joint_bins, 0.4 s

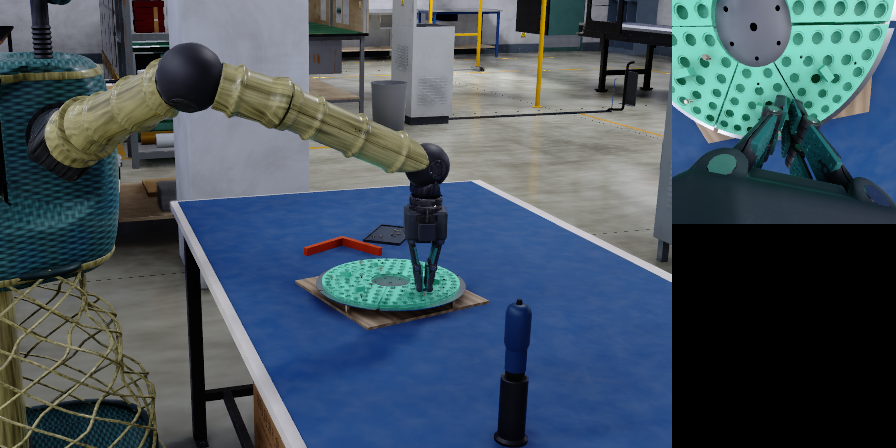R joints 142 61 13 87 -63 -66 114, 704 -677 61, 0 0 -100, 94 -35 0, 6. Torso joints 503. Base. Camera -30 -2162 646, 33 90 -27, 94 -35 0

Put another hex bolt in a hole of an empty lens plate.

126 128 128 128 128 130 128 10 128 128 128 128
